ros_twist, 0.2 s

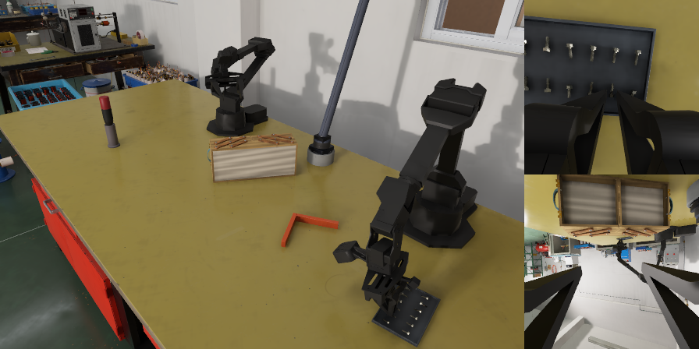R 197 -277 222, 35 88 -32, -93 36 -2, 66. L 433 559 18, -4 21 -98, 98 19 0, 11. Camera 1002 781 664, -58 -64 -50, -74 67 1

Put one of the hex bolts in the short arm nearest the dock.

right_twist: {linear: {x: 0.000, y: 0.000, z: 0.000}, angular: {x: 0.00, y: 0.00, z: 0.00}}
right_gripper: {position: 0.066}
left_twist: {linear: {x: 0.001, y: -0.003, z: -0.008}, angular: {x: 0.01, y: -0.01, z: 0.00}}
left_gripper: {position: 0.011}
